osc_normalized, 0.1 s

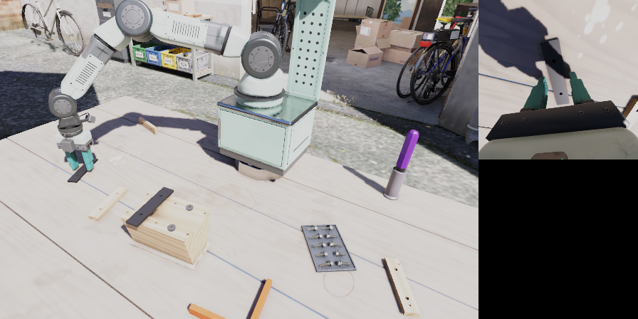R 382 -481 23, -1 0 -100, -46 89 0, 44. Camera 817 419 596, -72 -45 -53, -55 84 2

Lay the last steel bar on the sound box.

[0.001, -0.007, -0.016, 0.000, 0.000, 0.000, 0.06]
